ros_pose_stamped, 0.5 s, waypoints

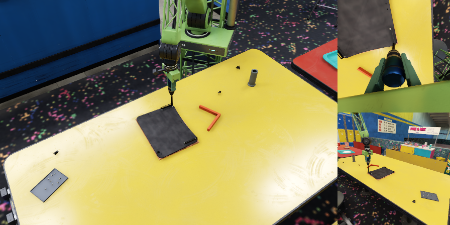R 654 24 917, 0 0 -100, -68 -73 0, 36. Base. Camera 1731 430 1971, -63 -25 -73, -34 94 -3
pose: {position: {x: 0.6542, y: 0.0243, z: 0.9174}, orientation: {x: 0.930, y: -0.368, z: -0.001, w: 0.000}}
gripper: {position: 0.0357}
base: {forward: 0.0000, left: 0.0000, turn_left: 0.000}

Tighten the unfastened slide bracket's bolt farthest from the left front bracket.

pose: {position: {x: 0.6543, y: 0.0254, z: 0.9174}, orientation: {x: 0.930, y: -0.368, z: -0.001, w: 0.001}}
gripper: {position: 0.0258}
